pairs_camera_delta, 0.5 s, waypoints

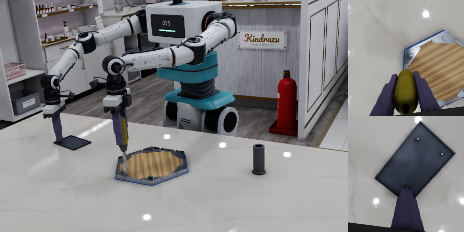R -508 100 1919, 7 94 34, -16 34 -92, 0. L -178 79 1491, 7 94 33, 26 -34 90, 34. Base. Camera 721, -7 -94 -34

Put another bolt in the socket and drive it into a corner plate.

R: position x=+15 y=-3 z=-4 grip=+15 | L: position x=+0 y=-1 z=+0 grip=-10 | base forward=+0 left=+0 turn_left=+0.0
